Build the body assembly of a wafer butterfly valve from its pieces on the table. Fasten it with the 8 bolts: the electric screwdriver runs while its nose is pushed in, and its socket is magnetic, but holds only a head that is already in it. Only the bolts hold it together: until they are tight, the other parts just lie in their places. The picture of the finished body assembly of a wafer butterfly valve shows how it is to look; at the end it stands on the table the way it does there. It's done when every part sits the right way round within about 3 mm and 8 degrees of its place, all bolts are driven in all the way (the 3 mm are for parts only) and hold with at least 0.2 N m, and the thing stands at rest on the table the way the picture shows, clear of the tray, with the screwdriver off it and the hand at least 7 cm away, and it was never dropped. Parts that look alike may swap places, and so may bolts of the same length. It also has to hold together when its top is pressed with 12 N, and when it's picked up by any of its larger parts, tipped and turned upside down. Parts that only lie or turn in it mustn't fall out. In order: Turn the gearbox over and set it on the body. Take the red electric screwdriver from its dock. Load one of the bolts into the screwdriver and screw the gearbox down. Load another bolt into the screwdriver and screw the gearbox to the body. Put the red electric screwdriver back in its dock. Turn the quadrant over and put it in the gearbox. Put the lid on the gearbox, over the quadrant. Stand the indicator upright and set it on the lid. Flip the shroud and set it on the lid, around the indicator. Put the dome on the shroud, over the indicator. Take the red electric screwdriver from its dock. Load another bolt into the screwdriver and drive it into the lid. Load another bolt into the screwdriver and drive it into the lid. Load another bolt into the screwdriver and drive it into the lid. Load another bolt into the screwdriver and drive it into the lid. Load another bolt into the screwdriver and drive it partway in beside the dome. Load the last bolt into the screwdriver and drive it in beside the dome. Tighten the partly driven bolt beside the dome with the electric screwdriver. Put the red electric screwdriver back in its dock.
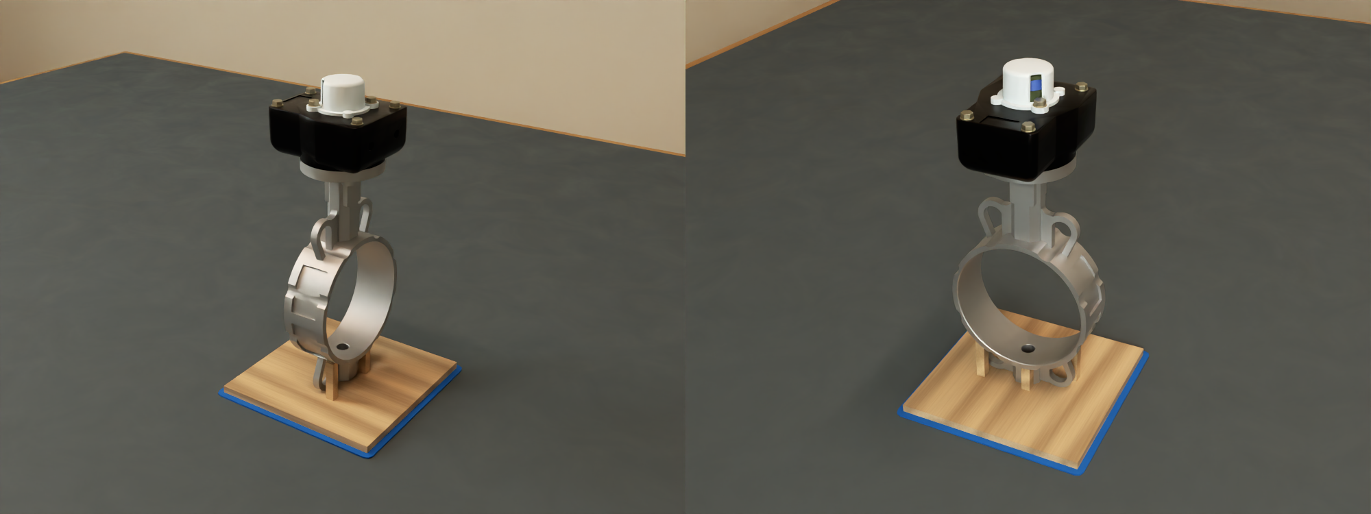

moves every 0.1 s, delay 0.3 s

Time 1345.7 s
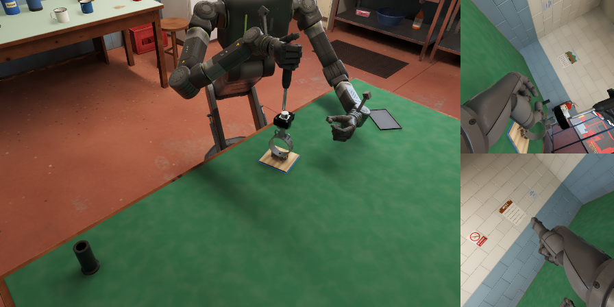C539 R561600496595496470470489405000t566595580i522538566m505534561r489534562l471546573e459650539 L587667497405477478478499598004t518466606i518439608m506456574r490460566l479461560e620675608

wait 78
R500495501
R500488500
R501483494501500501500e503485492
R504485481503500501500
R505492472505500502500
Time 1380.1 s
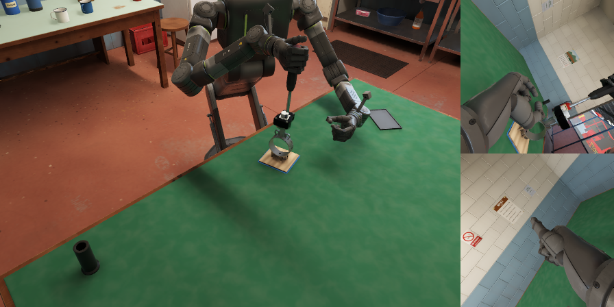C539 R564597485596499471471495404000t566595580i522537565m505534560r488533561l471546573e462645536 L587668496405477478478499598004t518466606i518439608m506456574r490460566l479461560e620675608

hold
R500496501
hold
hold
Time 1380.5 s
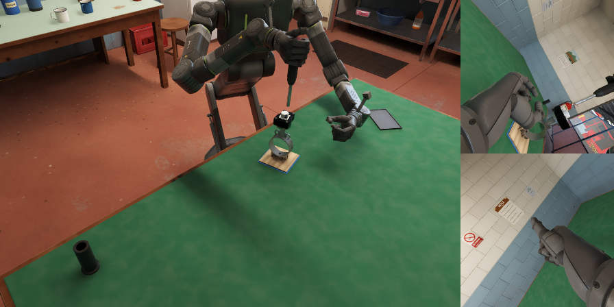C539 R564592485596499471471495404000t566595580i522537565m505534560r488533561l471546573e463641534 L587668496405477478478499598004t518466606i518439608m506456574r490460566l479461560e620674608

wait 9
L504500502
L512501504
L522500507501500498500
L530496512502500493500
L536490516503500488500
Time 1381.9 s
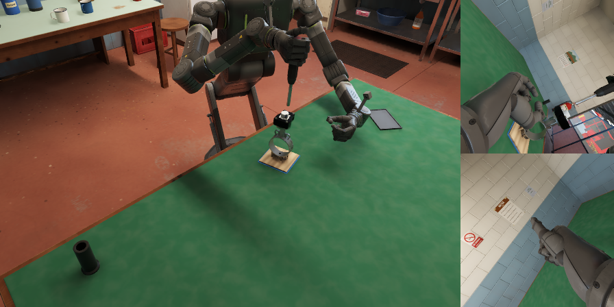C539 R564592485596499471471495404000t566595580i522537565m505534560r488533561l471546573e463641534 L587668497405477478478499598004t518466606i518439608m506456574r490460566l479461560e620674608

L536484520505499484500
L533479522506497482500e547470526
L530477522506496480500
L526477521506494479500
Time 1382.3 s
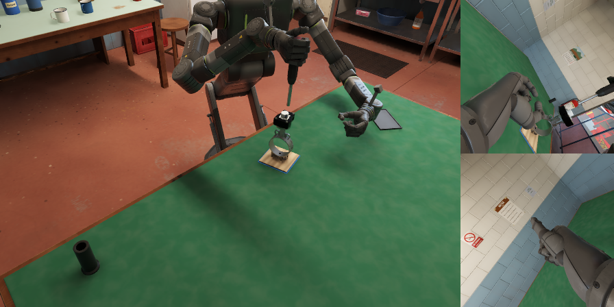C539 R564592485596499471471495404000t566595580i522537565m505534560r488533561l471546573e463641534 L600667502403489477478498597004t518466606i518439608m506456574r490460566l479461560e628671612

L524477521506492478500
L522478520506490478500
L522479519505489478500
L521479518503487478500
